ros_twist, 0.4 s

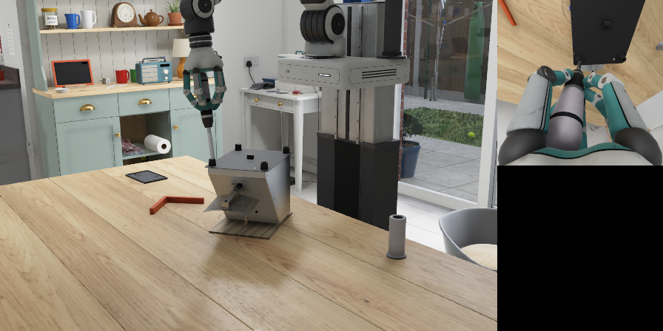R 575 141 346, 0 14 -99, 31 94 13, 19, tips 0 -31 149, 17 -3 146, 5 9 141, -6 10 143, -17 4 144. Base. Camera 1340 1481 571, -54 -81 -24, -83 56 -2

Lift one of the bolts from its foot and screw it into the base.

twist: {linear: {x: 0.011, y: 0.052, z: 0.001}, angular: {x: -0.38, y: 0.06, z: 0.00}}
gripper: {position: 0.004}
thumb: {thumb_x: 0.000, thumb_y: 0.000, thumb_z: 0.000}
index: {index_x: 0.001, index_y: -0.003, index_z: 0.000}
middle: {middle_x: -0.003, middle_y: 0.000, middle_z: -0.001}
ring: {ring_x: 0.000, ring_y: 0.000, ring_z: 0.000}
little: {little_x: 0.000, little_y: 0.000, little_z: 0.000}
cmd_vel: {linear: {x: 0.000, y: 0.000}, angular: {z: 0.000}}
